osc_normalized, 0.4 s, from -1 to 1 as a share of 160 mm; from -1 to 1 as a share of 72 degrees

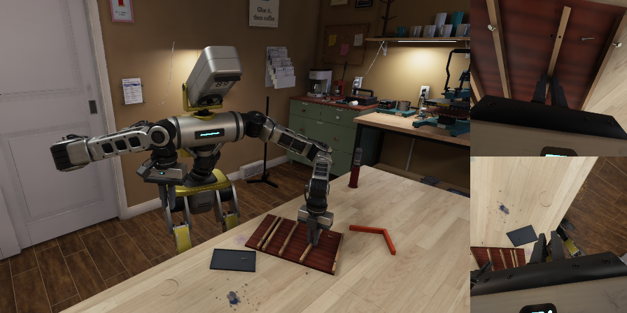R 386 -223 256, 0 0 -100, -57 -82 0, 11. L 450 257 28, 1 0 -100, 84 54 1, 11. Base. Camera 1121 -346 679, -85 38 -36, 41 91 0

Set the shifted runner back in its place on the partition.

[0.000, 0.000, 0.000, 0.000, 0.000, 0.000, 0.80, 0.000, 0.000, 0.012, 0.000, 0.000, 0.000, 0.87, 0.000, 0.000, 0.000]
